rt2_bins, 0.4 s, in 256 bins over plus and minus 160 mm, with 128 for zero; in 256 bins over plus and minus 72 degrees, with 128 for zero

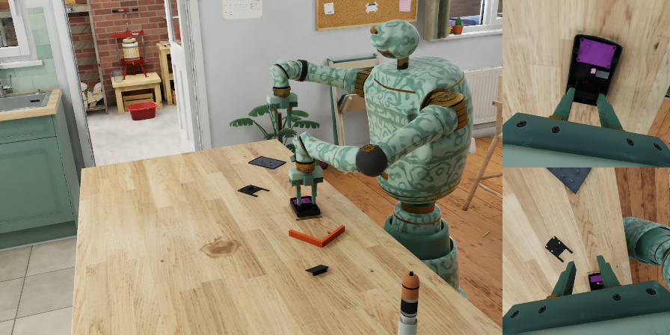R 445 -269 1011, 0 -1 -100, -100 9 0, 40. L 474 18 814, 0 -1 -100, -99 15 0, 42. Base. Camera 1084 1467 1566, -26 -89 -37, -95 30 -6

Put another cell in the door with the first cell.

0 128 128 128 128 128 128 162 128 127 124 130 132 128 181 128 128 128
